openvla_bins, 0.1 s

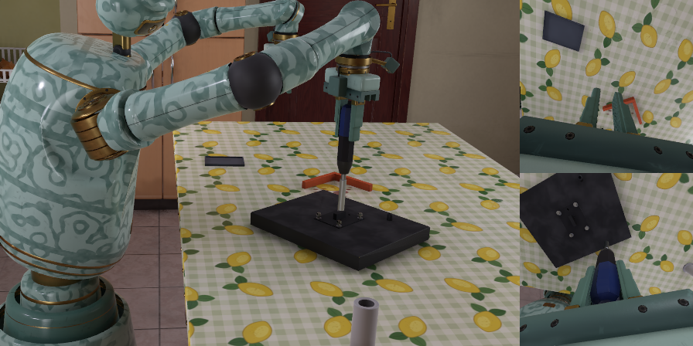R 172 -80 1410, -4 95 30, 56 27 -78, 31. L 65 -233 1973, -4 95 31, 98 -2 18, 20. Base. Camera 617, 4 -95 -31

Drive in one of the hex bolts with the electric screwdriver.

128 128 140 128 121 126 49 128 128 128 128 128 128 46 128 128 128
